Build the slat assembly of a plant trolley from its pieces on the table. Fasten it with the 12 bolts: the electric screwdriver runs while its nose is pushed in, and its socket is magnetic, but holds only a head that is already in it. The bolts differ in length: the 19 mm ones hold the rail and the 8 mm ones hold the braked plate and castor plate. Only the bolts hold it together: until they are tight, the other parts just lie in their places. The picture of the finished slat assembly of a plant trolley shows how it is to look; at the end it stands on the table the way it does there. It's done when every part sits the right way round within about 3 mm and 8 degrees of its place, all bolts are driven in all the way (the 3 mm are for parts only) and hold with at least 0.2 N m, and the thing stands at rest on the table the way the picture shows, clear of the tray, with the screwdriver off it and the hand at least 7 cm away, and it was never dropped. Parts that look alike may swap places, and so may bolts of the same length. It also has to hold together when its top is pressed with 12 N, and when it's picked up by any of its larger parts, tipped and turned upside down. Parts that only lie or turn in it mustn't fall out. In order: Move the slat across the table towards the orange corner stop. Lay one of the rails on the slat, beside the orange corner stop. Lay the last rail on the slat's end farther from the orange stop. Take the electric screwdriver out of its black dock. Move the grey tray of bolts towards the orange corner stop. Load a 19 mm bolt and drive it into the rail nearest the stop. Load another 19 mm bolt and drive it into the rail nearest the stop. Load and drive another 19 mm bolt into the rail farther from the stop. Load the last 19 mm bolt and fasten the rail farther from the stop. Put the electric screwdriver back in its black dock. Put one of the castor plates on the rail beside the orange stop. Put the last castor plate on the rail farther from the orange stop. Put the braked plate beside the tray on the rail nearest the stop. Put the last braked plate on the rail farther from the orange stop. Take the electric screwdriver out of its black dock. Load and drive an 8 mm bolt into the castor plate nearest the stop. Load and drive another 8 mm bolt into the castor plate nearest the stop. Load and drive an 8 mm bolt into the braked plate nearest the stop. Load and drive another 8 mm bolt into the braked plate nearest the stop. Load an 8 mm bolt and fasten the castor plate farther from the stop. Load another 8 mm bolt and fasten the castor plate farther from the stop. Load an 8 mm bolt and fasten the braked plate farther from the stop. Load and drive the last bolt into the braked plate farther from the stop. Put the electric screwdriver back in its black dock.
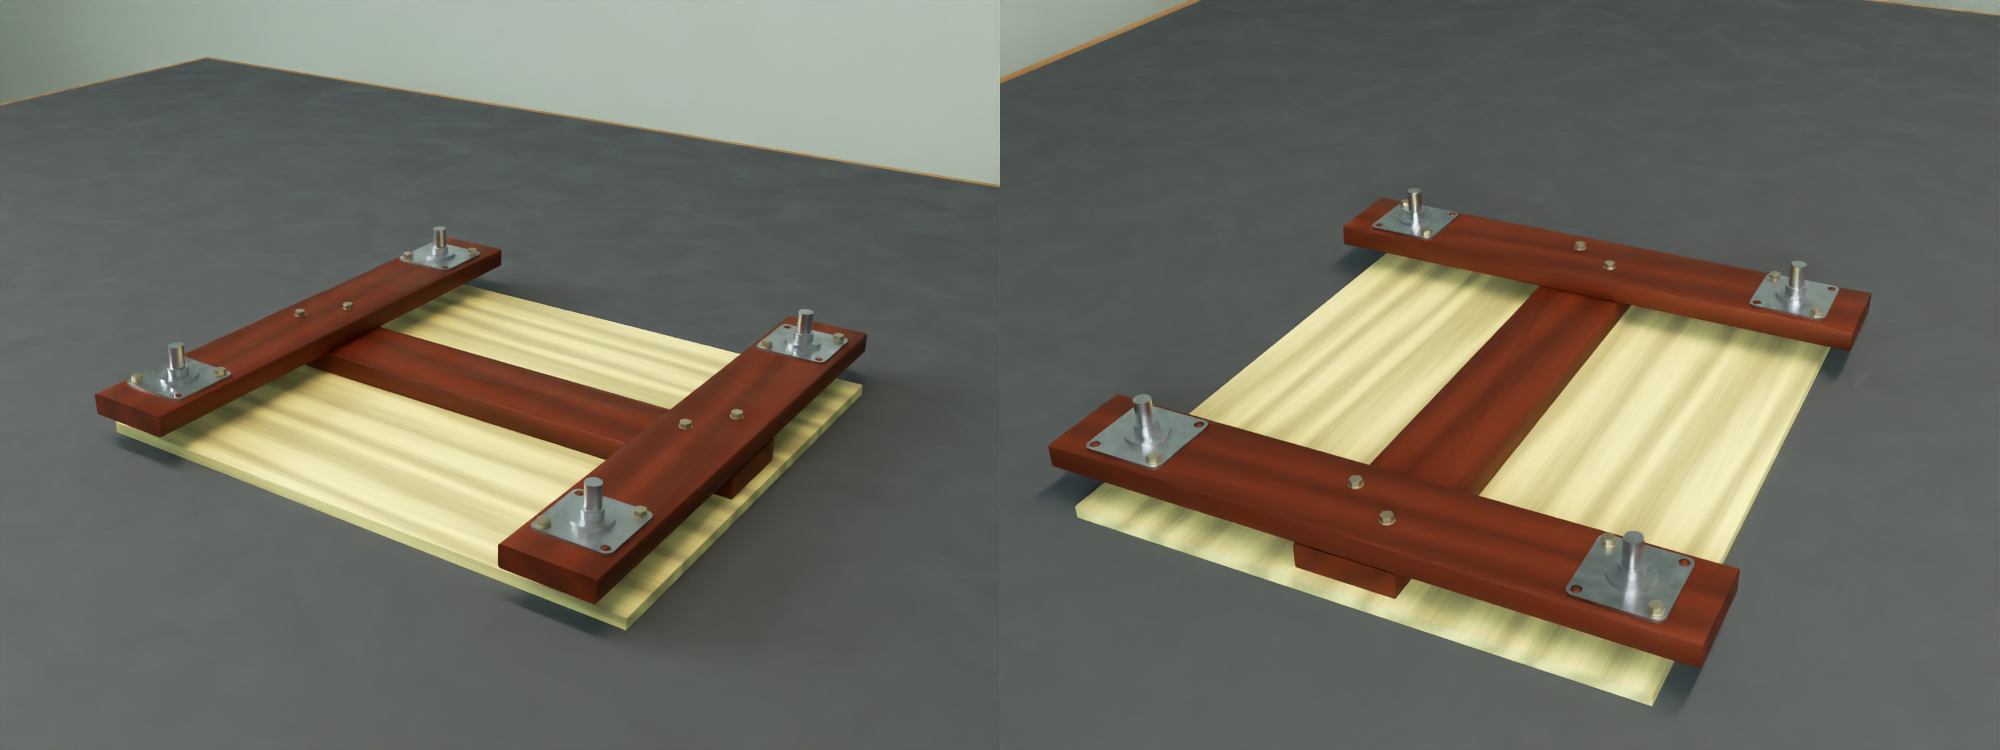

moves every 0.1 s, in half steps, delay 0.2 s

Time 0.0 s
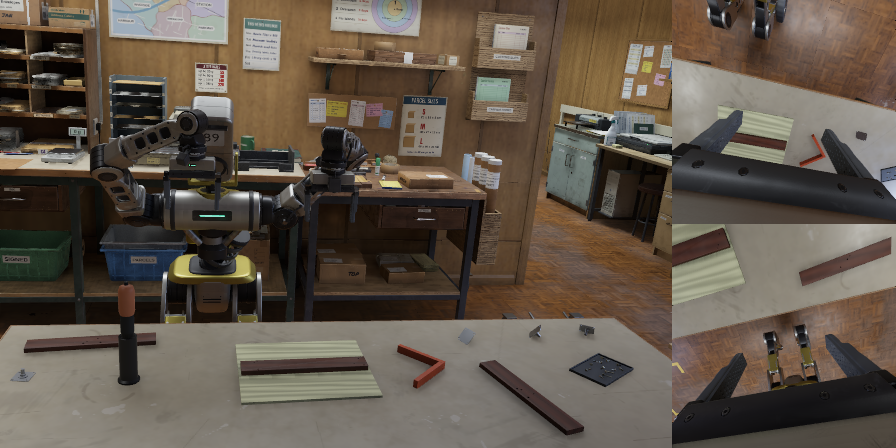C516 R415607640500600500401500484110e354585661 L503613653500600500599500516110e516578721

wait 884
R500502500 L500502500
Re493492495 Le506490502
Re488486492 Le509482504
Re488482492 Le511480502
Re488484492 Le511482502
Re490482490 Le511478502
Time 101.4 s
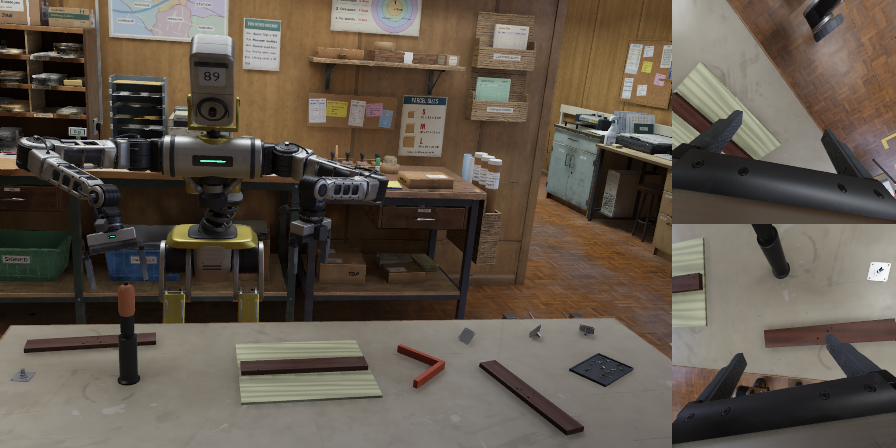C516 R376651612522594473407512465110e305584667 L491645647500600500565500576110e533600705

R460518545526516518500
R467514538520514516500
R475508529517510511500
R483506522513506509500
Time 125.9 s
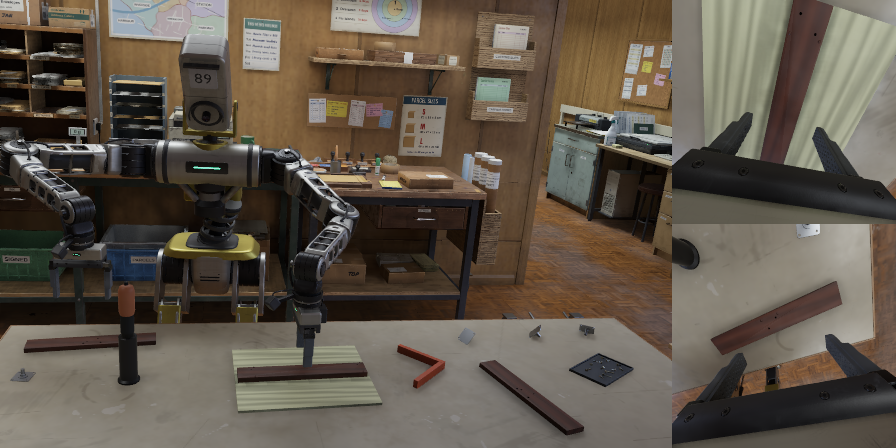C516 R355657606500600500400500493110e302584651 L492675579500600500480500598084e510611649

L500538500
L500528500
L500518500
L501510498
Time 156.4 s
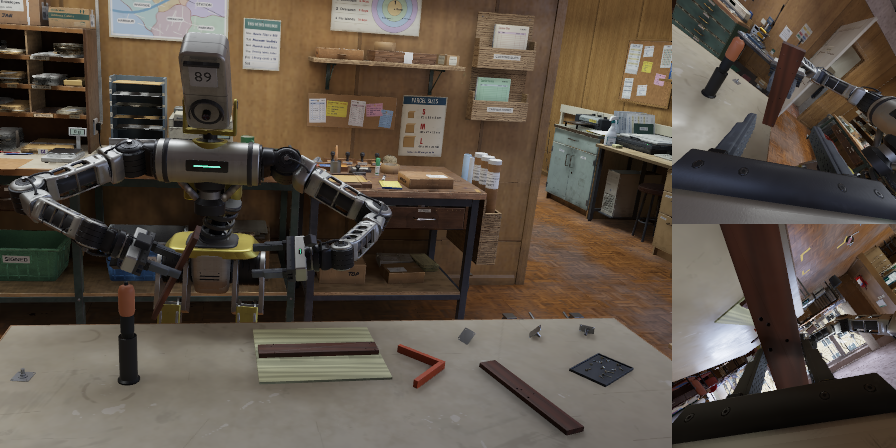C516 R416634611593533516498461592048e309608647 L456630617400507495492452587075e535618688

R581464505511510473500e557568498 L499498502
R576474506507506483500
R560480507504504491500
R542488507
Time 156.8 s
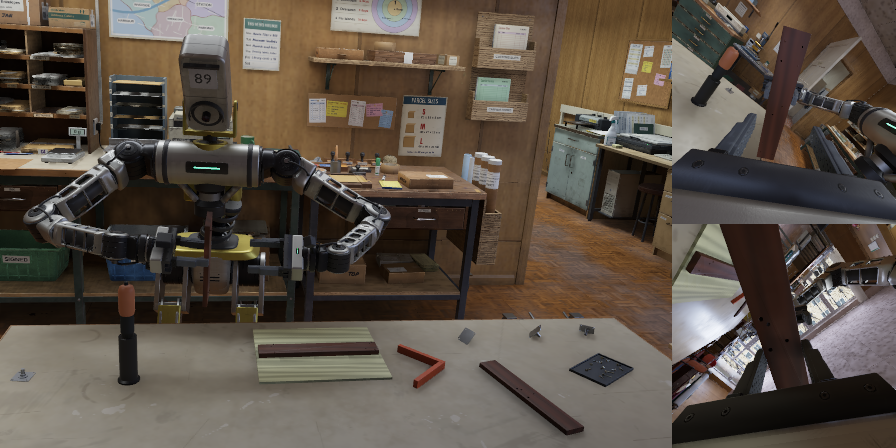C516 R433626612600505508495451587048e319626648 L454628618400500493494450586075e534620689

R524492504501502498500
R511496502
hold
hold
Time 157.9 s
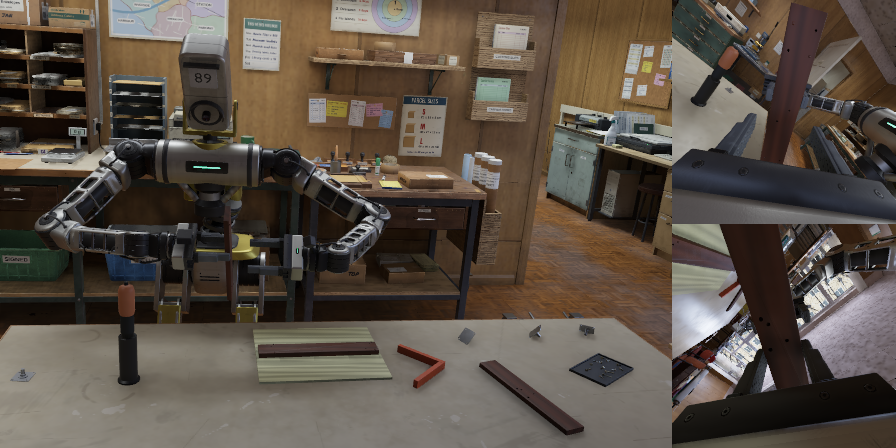C516 R443622614600500506495450586048e326628645 L454628618400500493494450586075e534620689

L461502497
L458502498
L465502498
L476500500500502500500e496500488
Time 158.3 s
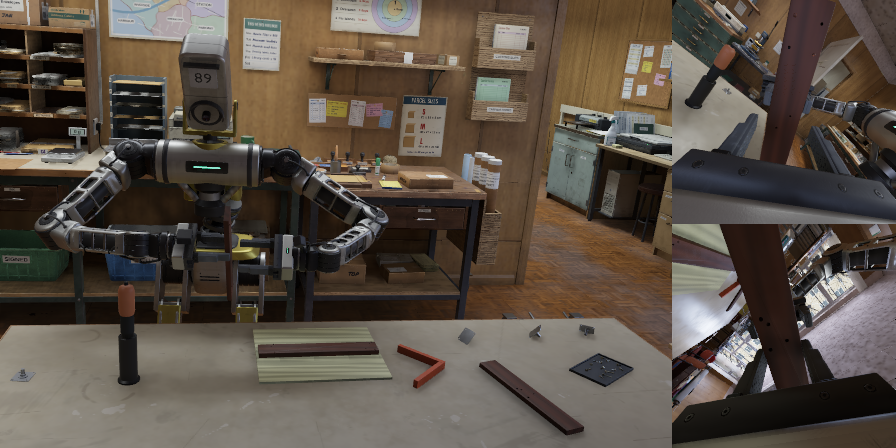C516 R443622614600500506495450586048e325628645 L447628617400500493494450586071e532623686

L487500501
hold
hold
L502500501500500500464
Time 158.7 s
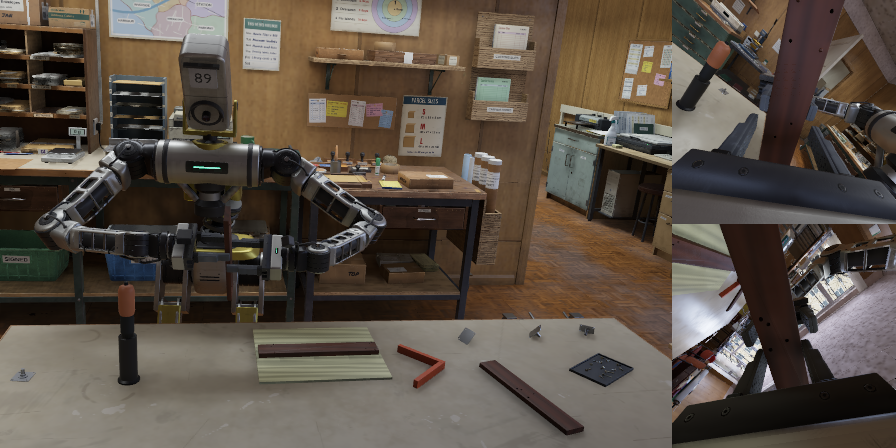C516 R443622614600500506495450586048e325628645 L441628617400500494495450586071e531624684

hold
hold
hold
L499500502500500500490
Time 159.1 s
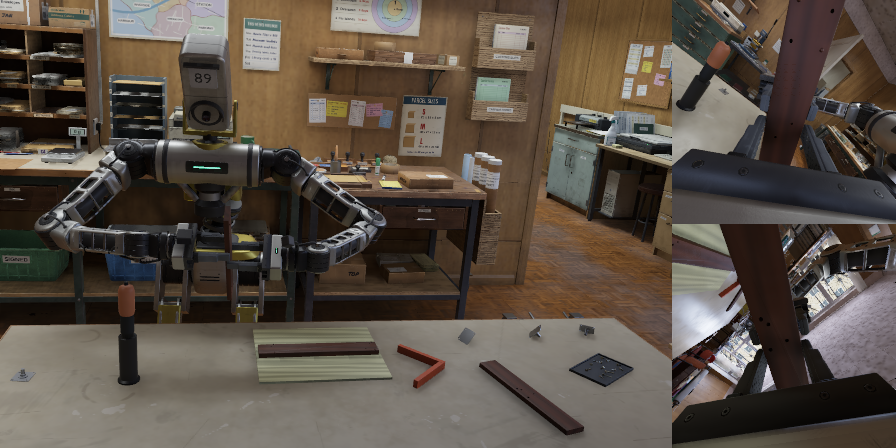C516 R443622614600500506495450586048e325628645 L441628617400500494495450586047e531623684

L499500502500500500490
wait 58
R498500499500500500522
hold
hold
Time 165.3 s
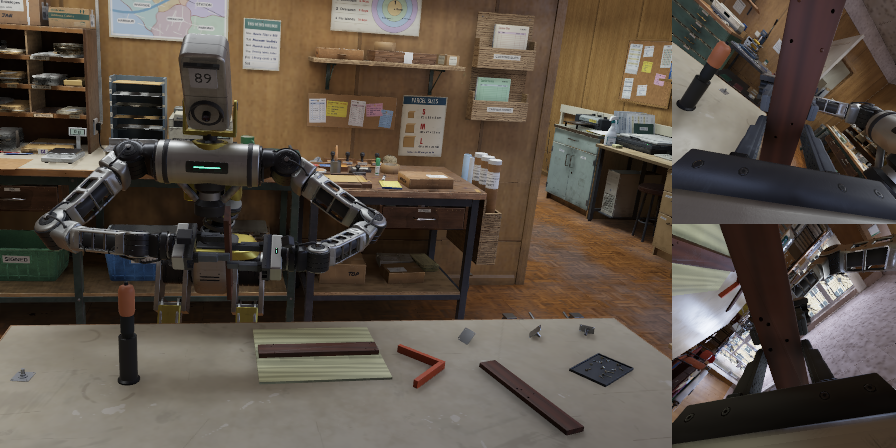C516 R443622614600500506494449586053e325628645 L441628617400500494494450586047e531623684

R502500501
R500500500
R493500500
R481500499 L501500498
R464500500 L506502499502498497500
R447500500497498501500 L511506498505496493500
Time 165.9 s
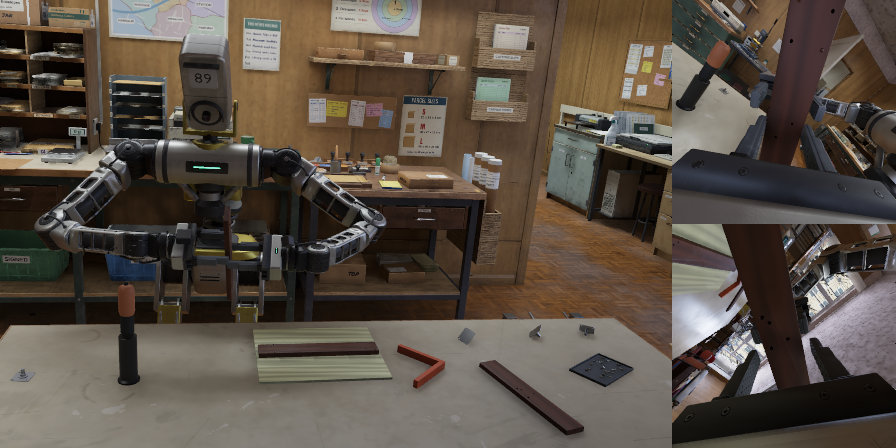C516 R443622613600500506494449586070e325628645 L441628617400500494495450586047e531623684

R432504500491490503500 L527516499510490485500
R426508498483484508503 L546528497519482476500
R426514498474474514500 L565542496525476466500
R430518500463464518495 L578552495531472458500
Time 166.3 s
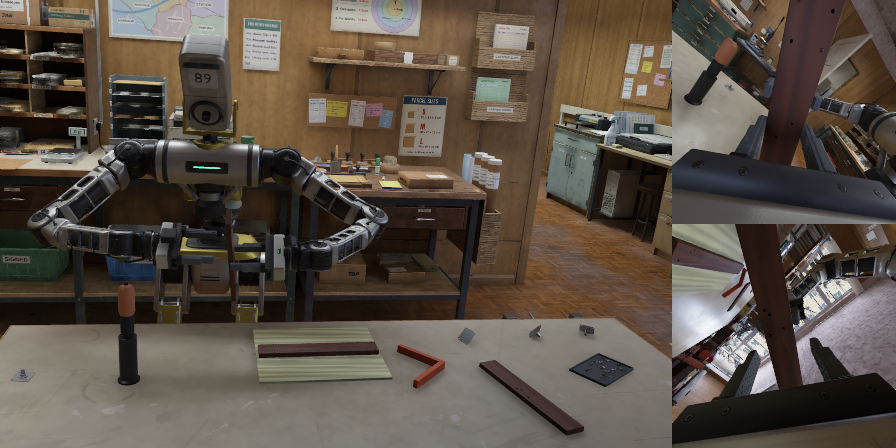C516 R432623613600501509493452587070e318627649 L444630617401506490488447584047e533621686

R428520502457458521500 L587554494533470455500
R426522505453454523500e498456474 L590554496533470455500
R425524504453452523500 L592554497533470455500
R425526500453452523500 L592554497533470455500
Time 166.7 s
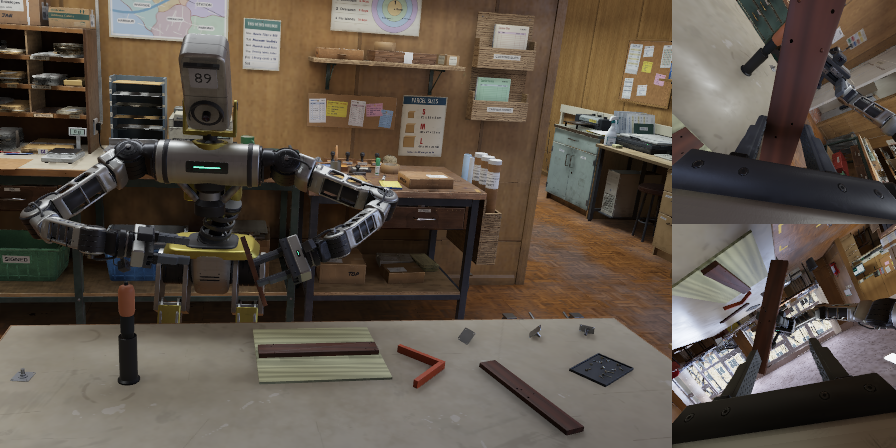C516 R416626613594518530476473593068e314622649 L460641616411537476456438566047e540607693

R427528496451452525500 L592554497533468455500
R429528498451454525497 L592554500536468454500
R427526496451454525500 L597552500536468454500
R425524493451452525500 L598550499533468455500
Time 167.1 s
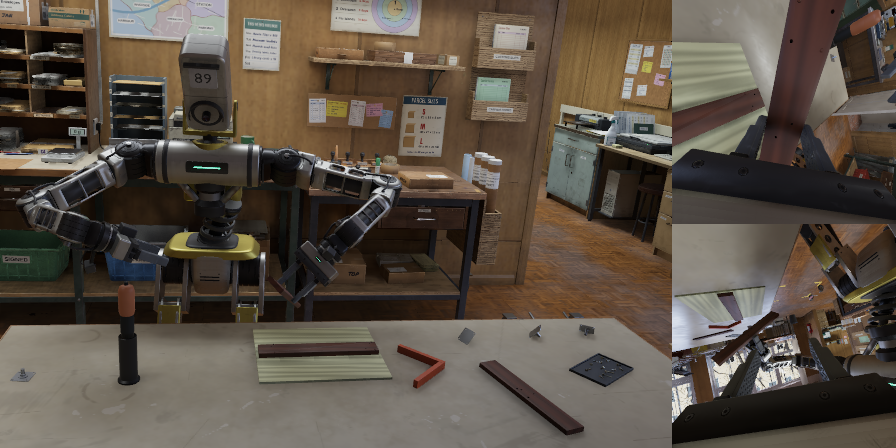C516 R400631614574547548447498585068e315613644 L480652615435570472425446538047e542600697

R426524491451452525500 L601548501533470455500
R428524492453454523500 L601548504533470455500
R427524489453454523500 L594542504531472458500
R426524488453454523496e473474515 L580534504528476463500
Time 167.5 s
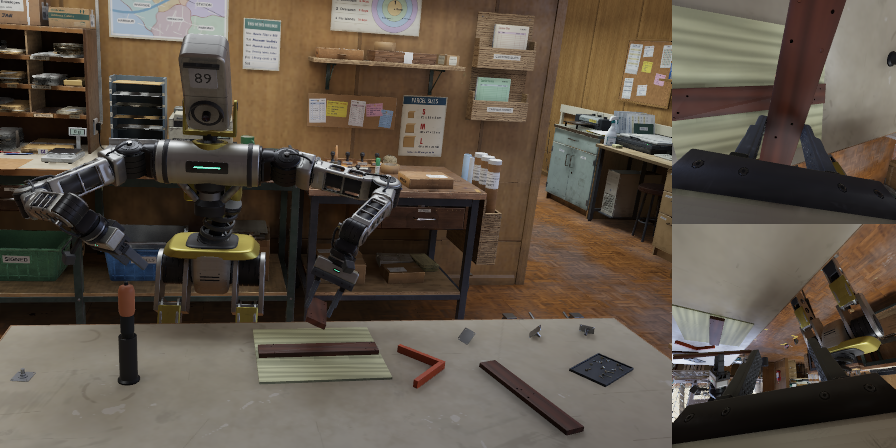C516 R385637613547575547420513559065e314607642 L501663616468593481405469506047e541601693

R427520486453454523500 L557522502521482473500
R428518485453456523500 L534514504512490482500
R435514485458460522500 L515506503506496492500
R444512486466466518500
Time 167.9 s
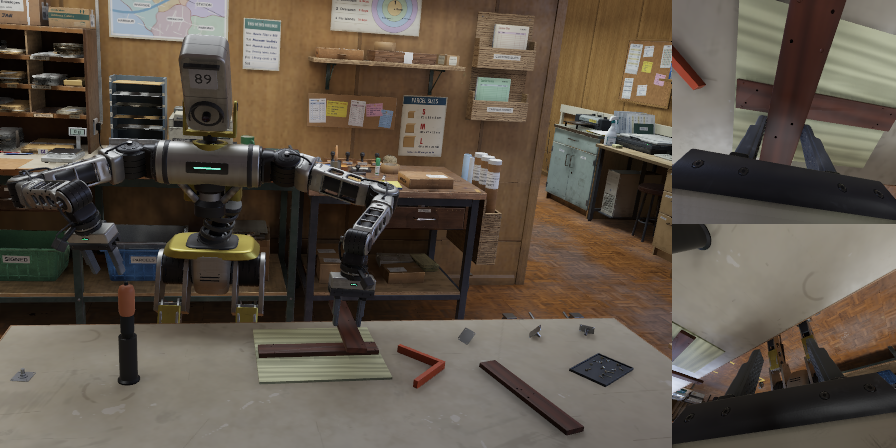C516 R369642610519594527404513524061e308602646 L518671616496600497401496485047e539604686

R459508489475474512500
R474506492483484508500
R488502497
R498500499499498502500
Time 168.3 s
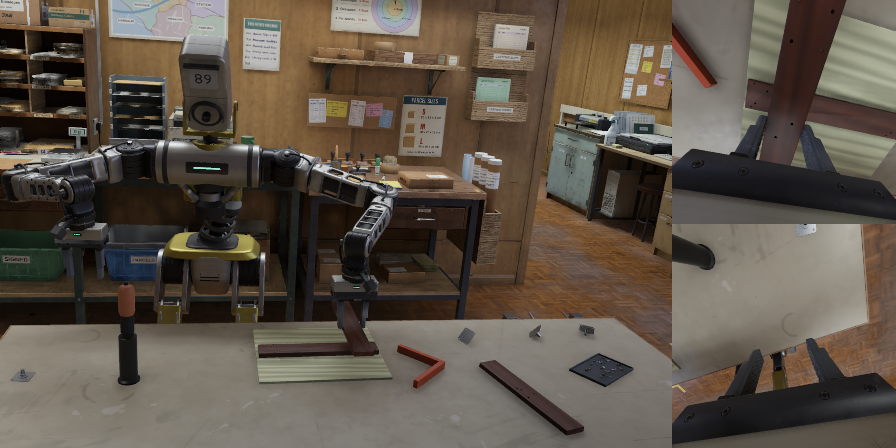C516 R357644607502600504400502496061e302600652 L520671616500600500401500483047e539604685

R500500500
hold
hold
hold
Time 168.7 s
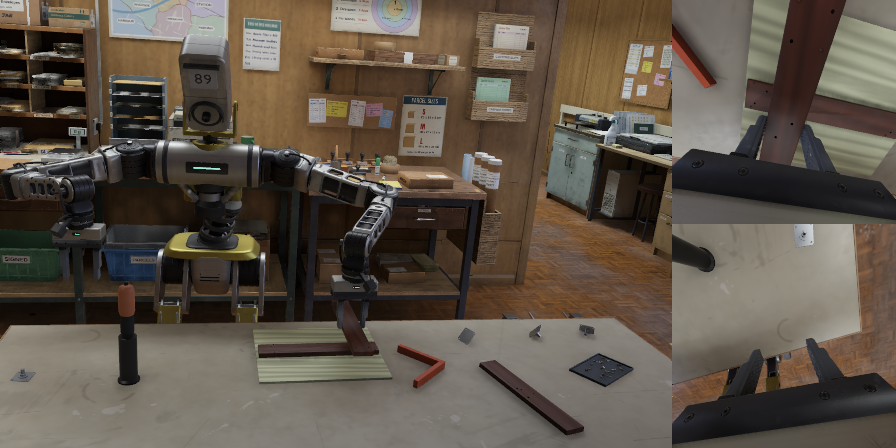C516 R355644607500600501400500493061e301600653 L520671616500600500401500483047e539604685

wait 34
L501500498
L508504496
L519510494
L531518490
L538524487
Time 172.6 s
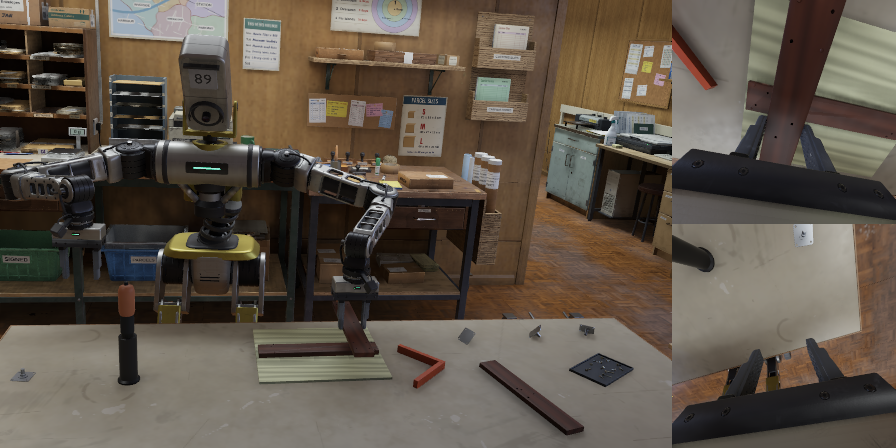C516 R355644607500600501400500493061e301600653 L521672616500600500401500483047e539605685

L541526487
L536526490
L523522494
L511518498
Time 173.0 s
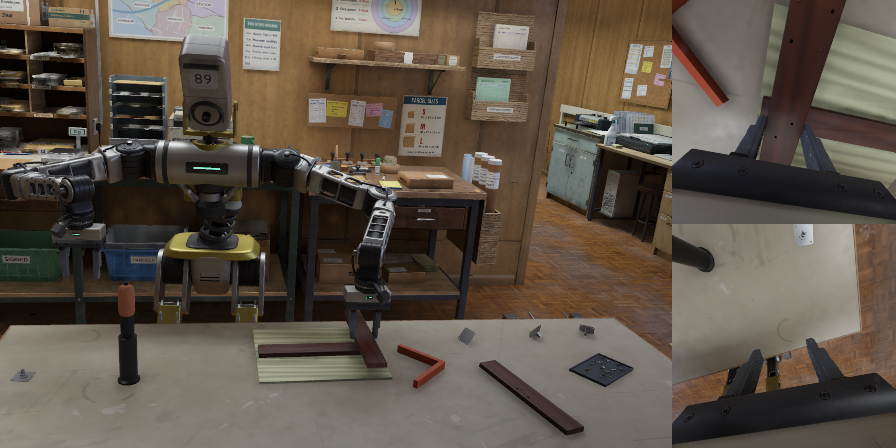C516 R355644607500600501400500493061e301600653 L529677613499600500401499483047e538606684

L504514498
L501510498
hold
L500504500
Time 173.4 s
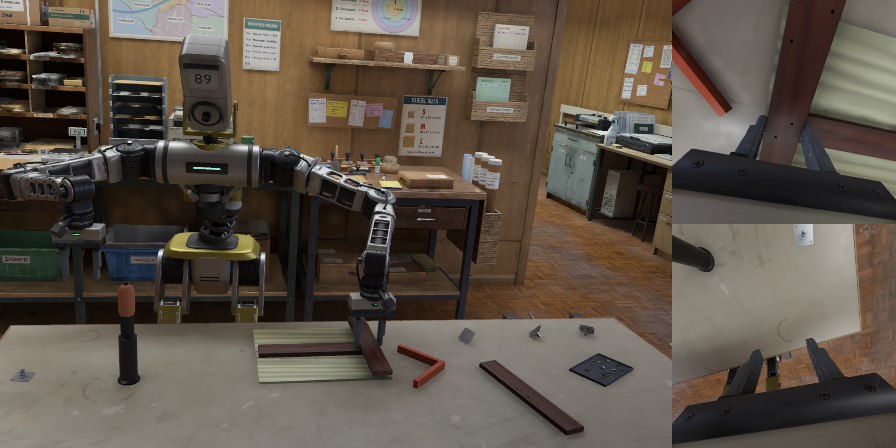C516 R355644607500600501400500493061e301600653 L531681613500600500401500483047e537608683

hold
hold
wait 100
L501502498500500500521
hold
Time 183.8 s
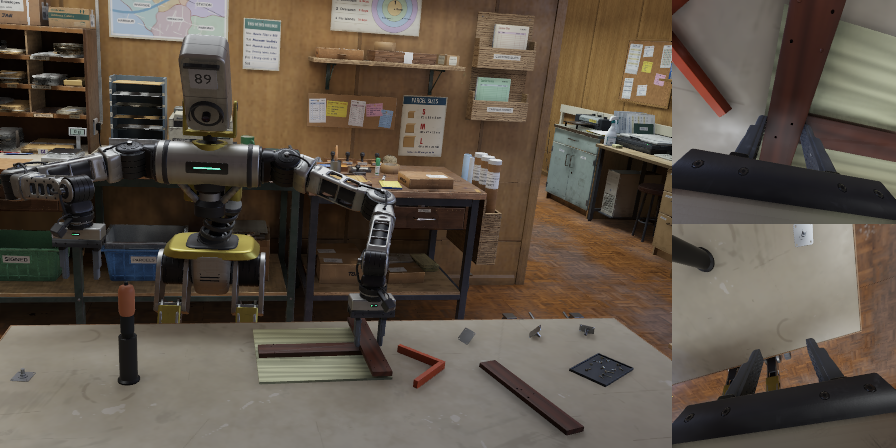C516 R355644607500600501400500493061e301600653 L531681613500600500401500483047e537608682

hold
L500500500
hold
R493498507500504500500 L500496500
R483494515500510500503 L499488502e503488502
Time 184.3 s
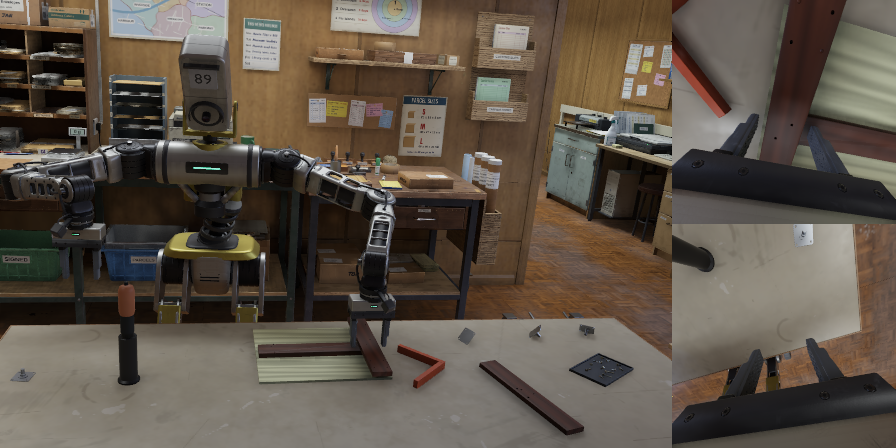C516 R355644607500600501400500493061e301600653 L531682613500600500401500483068e537608682

R464486528500520500500 L494472501
R446478543500528500503 L488460499
R432472553500534500500 L470450499
R429470558500540500504 L449442504
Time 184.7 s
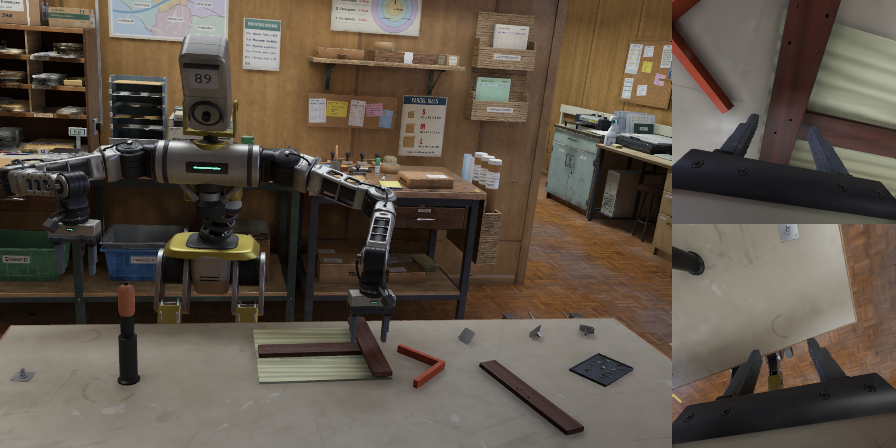C516 R350642611500600501400500504067e298599657 L531678613500600500401500483068e537606683

R425466560500542500500 L431442506
R424464562500544500503 L419446508
R424466565500544500500 L413446506
R428470567500542500503 L413444504
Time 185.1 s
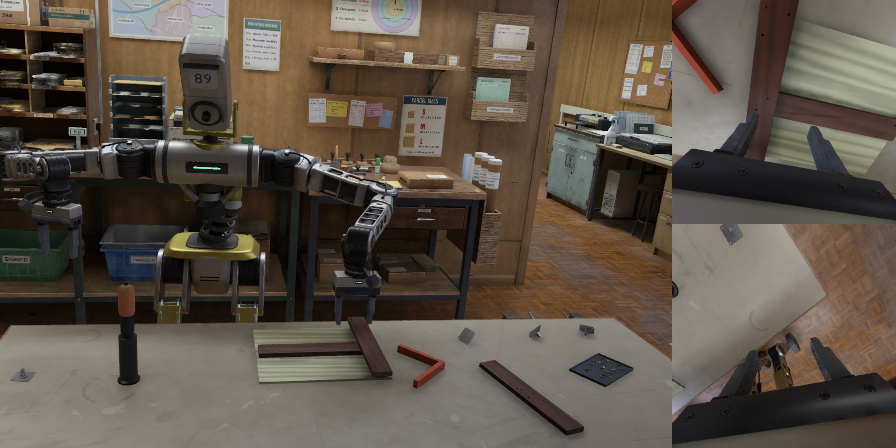C516 R334635624500600500405500533074e288593675 L519666614500600500401500483068e538603683

R425472567502542501500 L412444501
R422470565502542501504 L412444501
R423466566500542500500e507482604 L420450504
R425466567500542500500 L431456506
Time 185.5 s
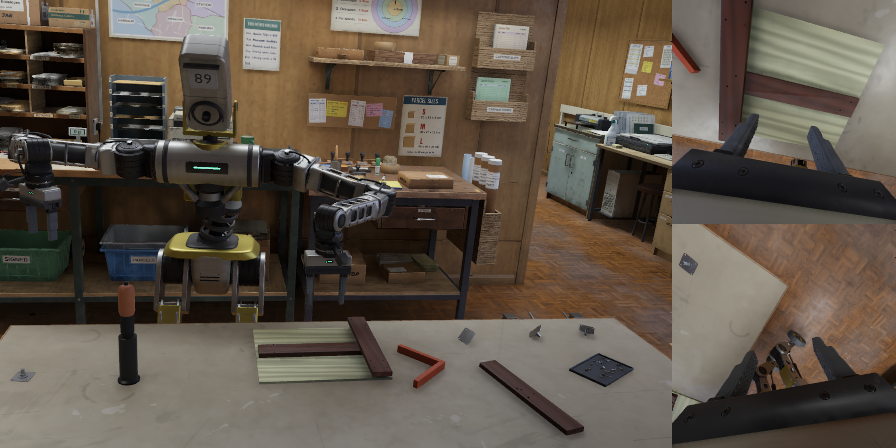C516 R318629638500600500421500561081e284586698 L500654614500600500401500483068e536603678

R431468562501540498500 L446468504
R437472556503536499503e522482571 L464480502
R451476539502526501500 L481490499
R467484524502516501500e514480529
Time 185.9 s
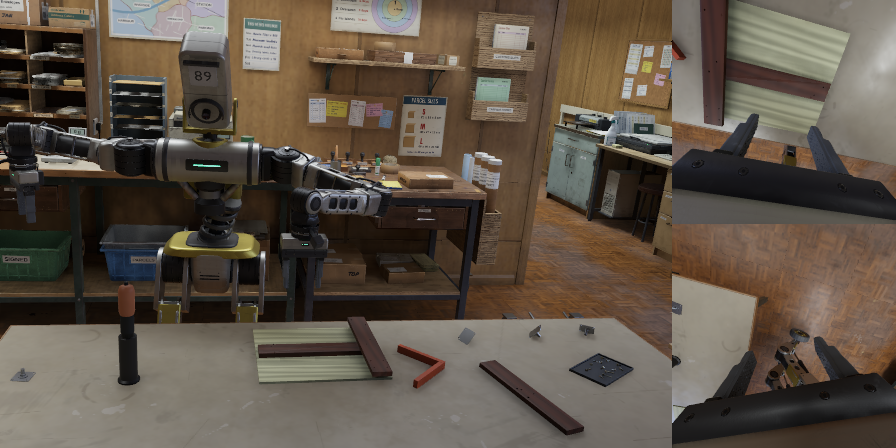C516 R303622652501600499443501582084e287583719 L487645615500600500401500483068e533601671

R483492510500508500500 Le502496501
hold
hold
hold
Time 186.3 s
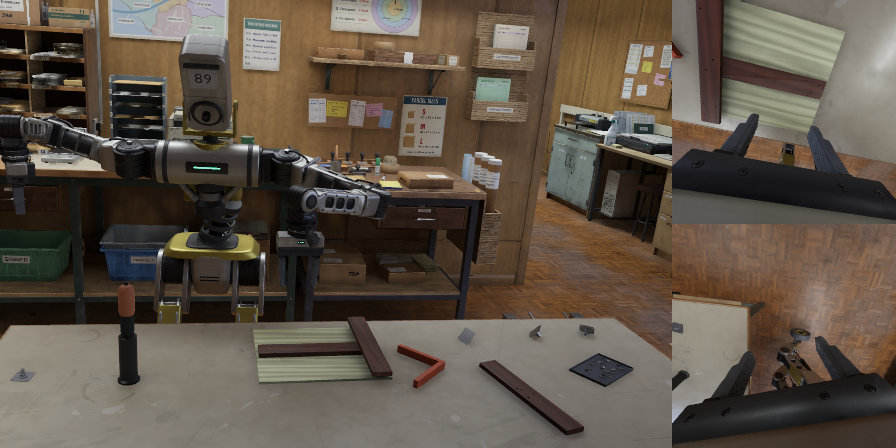C516 R297619657501600500452501588084e290578727 L485644615500600500401500483068e532602669

L500500500
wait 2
R501500498 L502500501 B500500504
R503500492 L507500505500498500500 B500500510
R507500486502496501500 L513500509500496500500 B500500516
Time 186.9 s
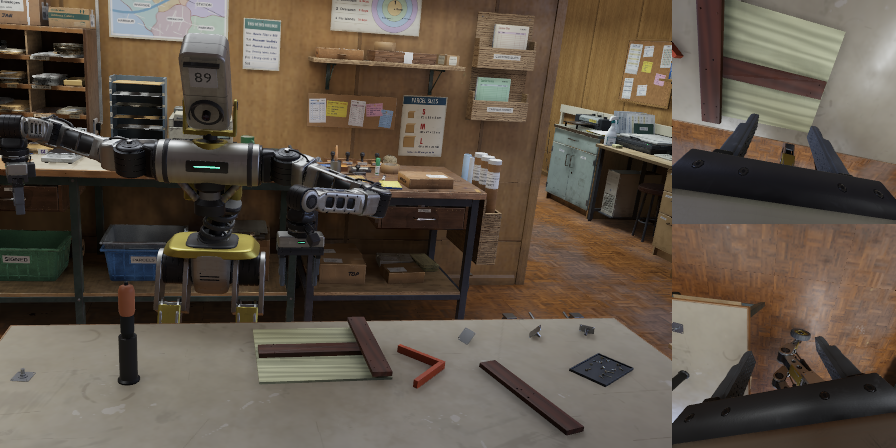C516 R297619657501600500452501588084e290578727 L485644615500600500401500483068e532601669

R511500481502494501500 L517500514500496500500 B500500522
R513500477500494500500 L519500515500496500500 B499500529
R513500477500494500500 L519500515500494500500 B499500535
R515500479500494500500 L519500518500494500500 B499500541
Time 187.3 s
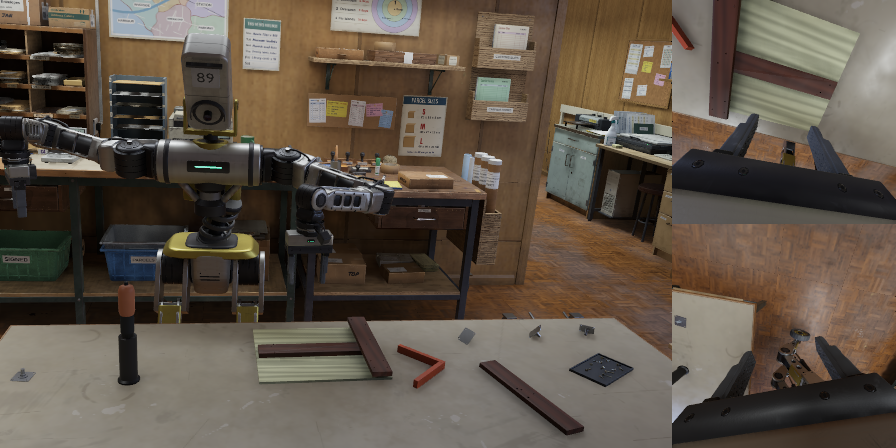C516 R301619649500600500446500584084e288578718 L492644620500600500403500477068e535601677

R515500479e495512472 L518500517500494500500 B500500546
R516500480498496499500 L516500516500494500500e509496523 B500500552
R517500482500494500500e498510474 L513500516500494500500 B500500557
R516500484499494502500 L514500519e506490523 B499500562
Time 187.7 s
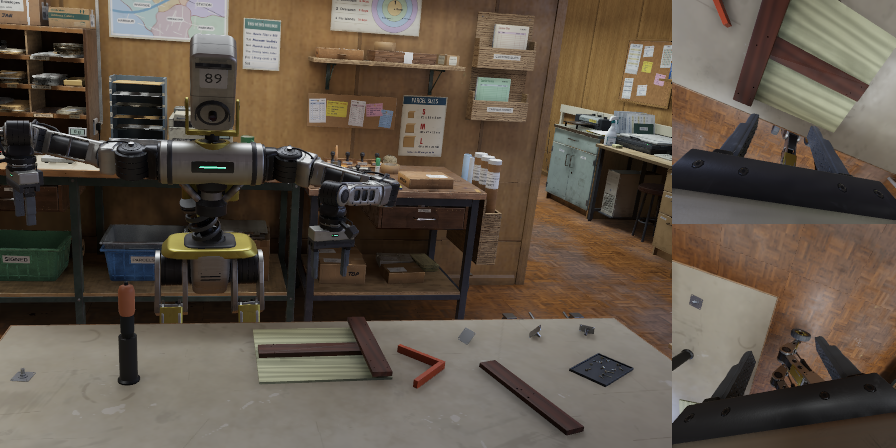C516 R313619632500600500434500575084e288579698 L506644635500600500408500461068e541600697

R516502487500496500500e500512476 L512502518500496500500 B499500566
R515498489500496500500 L510498514500496500500 B499500570
R514500490500496500500 L507502514502496501500 B499500574
R514500490500496500500 L507500514500496500500 B499500577
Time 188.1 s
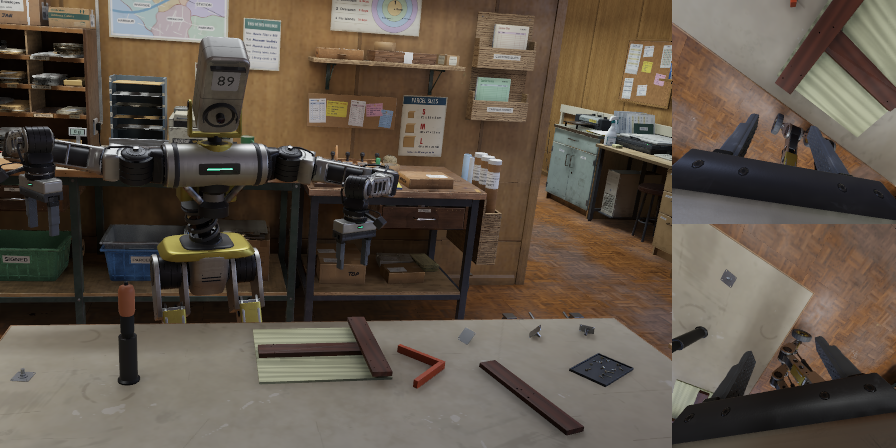C516 R334619613500600500419500558084e294581670 L522644657500600499418500442068e543599726

R512500493 L504500515500496500500 B499500579
R511500495498496499500 L504500512 B499500582
R511500495 L503500509500498500500 B499500584
R509500497500498500500 L502500508500498500500 B499500585
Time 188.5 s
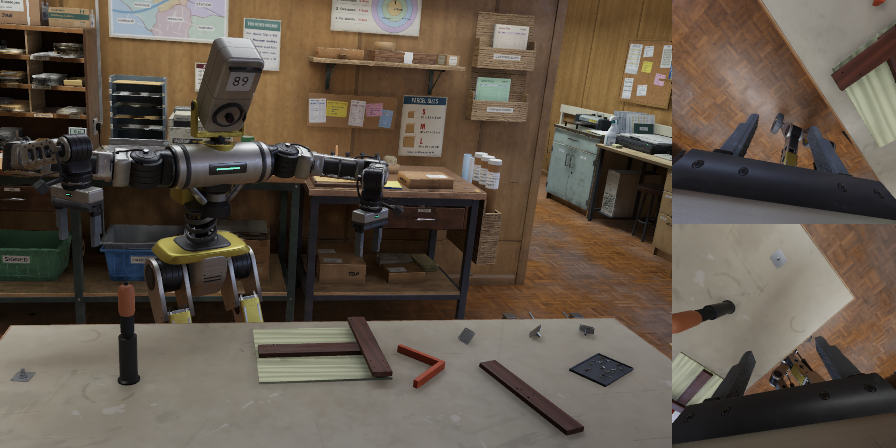C516 R363619596500600501407500536084e309582641 L533644687500600500436500423068e536598759

R507500497 L500500507500498500500 B499500586
L499500504 B499500586
R503500499 B499500586
B499500585
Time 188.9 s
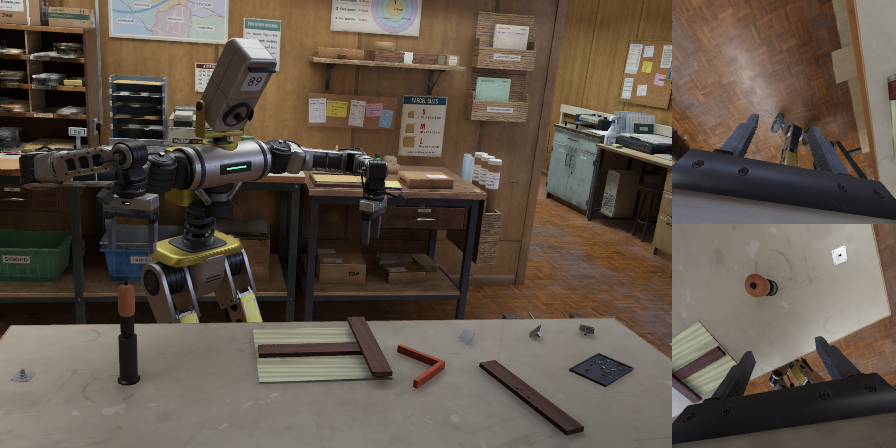C516 R396619588500600501400500509084e333583616 L536644721500600500459500409068e520598791

R500500500 B499499584
R496500499 L499500497 B499499583
R493500500 L501500496 B499500581
R493500500 L503500495500502500500 B499500578
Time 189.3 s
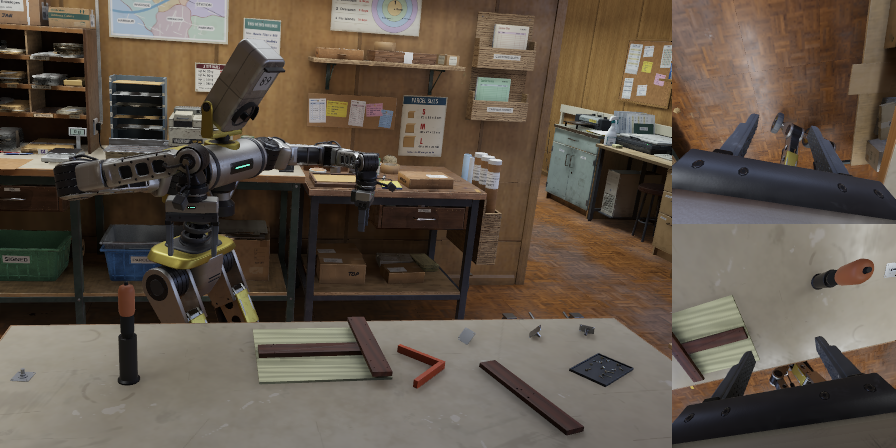C516 R430619588500600501401500484084e361583599 L531644753500600500483500401068e497598816

R491500499498502499500 L505500493 B500500574
R488500497 L505498489500502500500 B500500571
R486500495500504500500 L506500487500504500500 B499500567
R486500495 L508500488 B499500563
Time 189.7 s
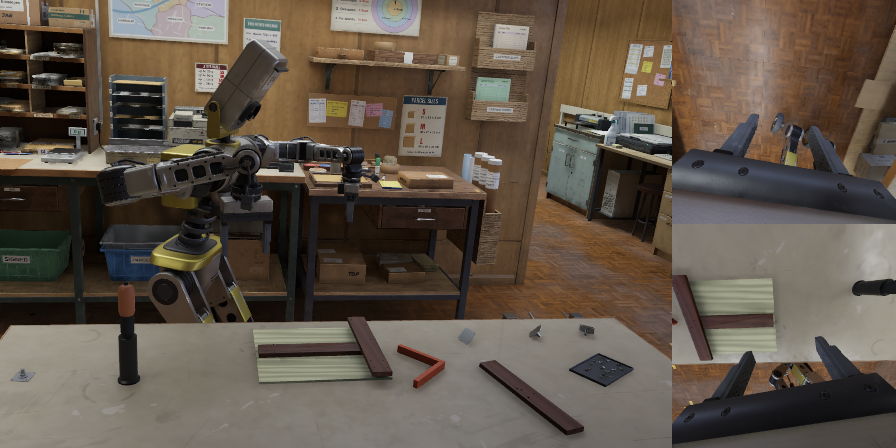C516 R458619595500600500408500462084e388582591 L519644778500600499506499400068e472598833

R486500493500504500500 L508500488500504500500 B499500559
R487500491500504500500 L511500488500504500500 B500500554
R484500492500504500500 L512500486502504501500 B500500548
R481500489500504500500 L514500483502504501500 B499500543
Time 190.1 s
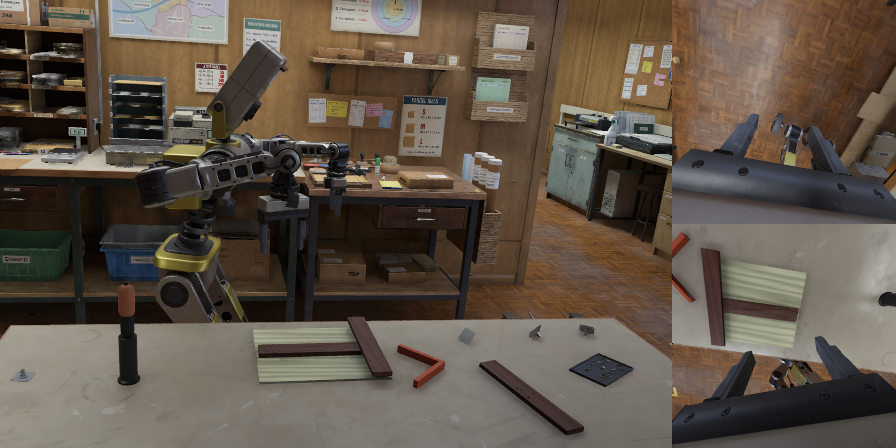C516 R477619605500600500415500447084e408581590 L507644795500600499522499403068e452599841

R480500486500506500500 L514500483500506500500 B499500537
R480500486500506500500 L514500483500506500500 B500500531
R481500485500506500500 L517500482500506500500 B500500524
R480500484500506500500 L517500482500506500500 B500500518
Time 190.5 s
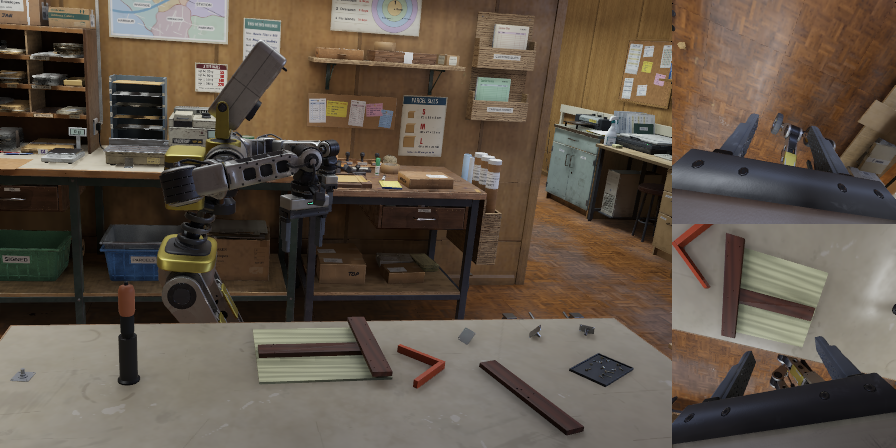C516 R487619612500600500421500439084e420580591 L499644804500600500532500405068e439600844

R477500484500506500500 L517500482500506500500 B500500512
R479500485500504500500 L517500482500504500500
R481500485500504500500 L520500482500504500500 B503500501
R481500485500506500500e476504503 L516500484500506500500 B509500498
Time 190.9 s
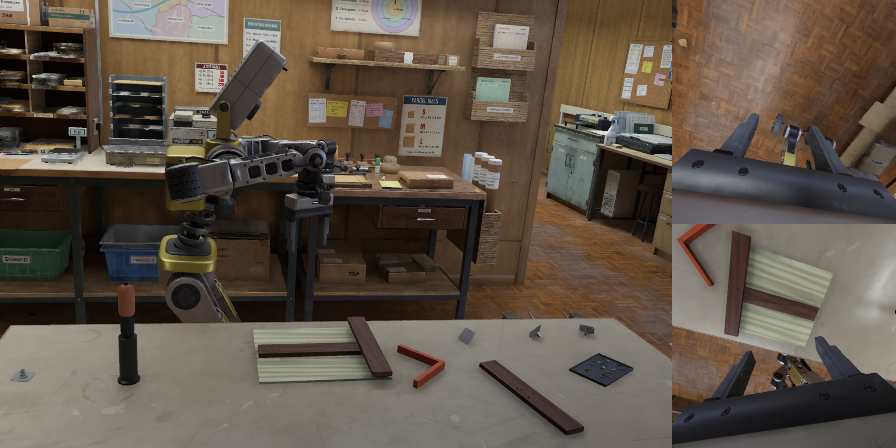C516 R489619613500600500422500438084e421579593 L497644806500600500533500406068e437601844

R485500490 L512500489 B517500495
R490502493500504500500 L511502491500502500500 B525500493
R493502495 L510502492500502500500 B533500492
R495500497 L506500495 B540500490
